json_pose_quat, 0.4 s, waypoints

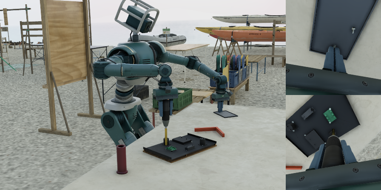R 405 -433 940, 0 0 -100, -71 -71 0, 36. L 470 339 775, -3 4 -100, -67 -74 -1, 2. Base. Camera 1062 -1982 1379, -44 88 -20, 90 44 -3
{"right": {"position": [0.405, -0.433, 0.940], "rotation": [0.001, 0.924, -0.383, 0.001], "gripper": 0.036}, "left": {"position": [0.470, 0.339, 0.775], "rotation": [0.012, -0.932, 0.361, 0.021], "gripper": 0.002}, "base": [0.000, 0.000, 0.000]}

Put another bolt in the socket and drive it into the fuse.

{"right": {"position": [0.405, -0.433, 0.936], "rotation": [0.000, 0.924, -0.383, 0.001], "gripper": 0.000}, "left": {"position": [0.470, 0.340, 0.775], "gripper": 0.000}}
